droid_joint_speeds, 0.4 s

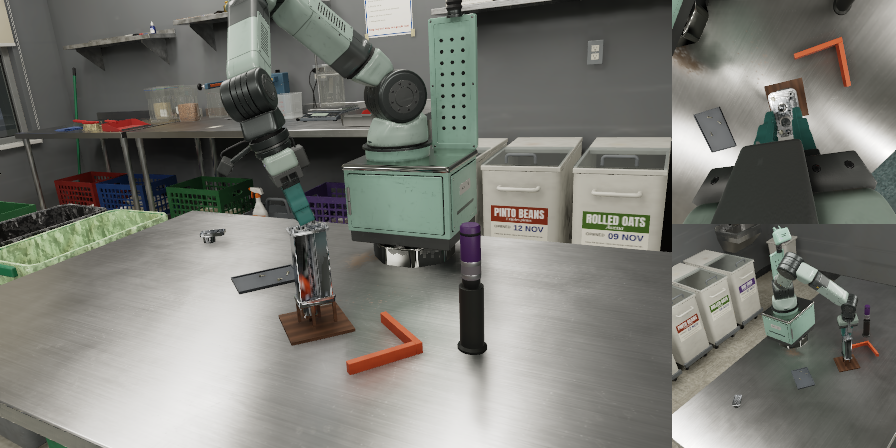R joints 44 44 51 111 -25 53 -116, 403 -34 217, -20 22 -95, 71 70 1, 25. Camera 1164 505 480, -81 -50 -29, -50 86 -9

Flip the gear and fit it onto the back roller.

[0.00, 0.08, -0.03, -0.06, 0.03, 0.04, 0.00, 0.71]
